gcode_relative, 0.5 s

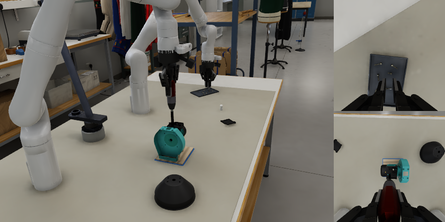R 391 14 264, 0 0 -100, 2 -100 0, 30. L 309 716 57, 0 0 -100, 87 -49 0, 14. Camera 821 -890 605, -41 82 -39, 90 42 -6

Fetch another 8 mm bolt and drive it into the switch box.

T1 G91 G1 X0.0 Y0.0 Z0.0 A0.0 B0.0 C0.0 S0.2
T2 G91 G1 X0.0 Y-0.5 Z8.1 A0.0 B0.0 C-1.3 S14.2
